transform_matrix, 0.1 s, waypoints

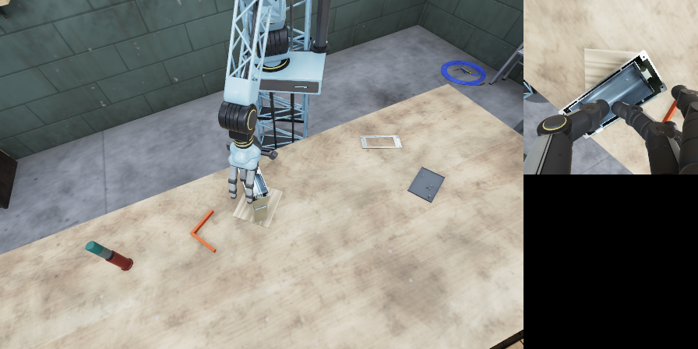R 631 33 226, 0 0 -100, 99 -15 0, 2, tips 0 -14 175, 30 94 176, 0 11 178, -30 95 176. Base. Camera 1110 251 970, -53 -20 -82, -21 97 -10
matrix: 0.148 0.989 -0.004 0.631 0.989 -0.148 -0.003 0.033 -0.003 -0.004 -1.000 0.226; gripper: 0.002; thumb: 0.000 -0.014 0.175; index: 0.030 0.094 0.176; middle: 0.000 0.011 0.178; ring: -0.030 0.095 0.176
base: 0.000 0.000 0.000

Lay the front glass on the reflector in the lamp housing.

matrix: 0.156 0.988 -0.004 0.630 0.988 -0.156 -0.003 0.033 -0.003 -0.003 -1.000 0.222; gripper: 0.000; thumb: 0.000 -0.003 0.170; index: 0.030 0.095 0.176; middle: 0.000 -0.007 0.170
base: 0.000 0.000 0.001
